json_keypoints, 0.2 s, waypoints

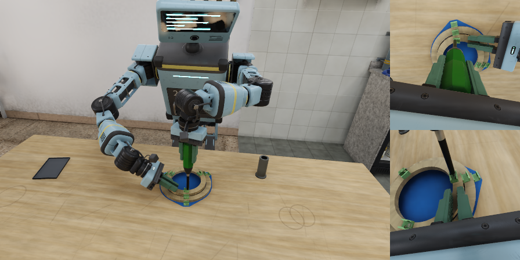R 597 0 39, 0 84 -54, 100 0 0, 10. L 599 53 182, 0 0 -100, -25 -97 0, 33. Base. Camera 1271 146 656, -88 -9 -47, -12 99 2
{"right": {"points": [597.3, -100.5, 104.0, 582.5, 0.4, 39.1, 612.1, 0.4, 39.0]}, "left": {"points": [599.5, 53.3, 301.5, 592.6, 26.9, 181.7, 606.1, 78.7, 181.4]}, "base": [0.0, 0.0, 0.000]}

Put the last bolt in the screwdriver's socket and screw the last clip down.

{"right": {"points": [597.0, -100.4, 102.5, 581.9, 0.3, 37.2, 611.7, 0.3, 37.1]}, "left": {"points": [597.0, 52.0, 302.5, 594.1, 41.8, 182.6, 599.3, 61.6, 182.5]}, "base": [-0.1, -0.1, 0.000]}
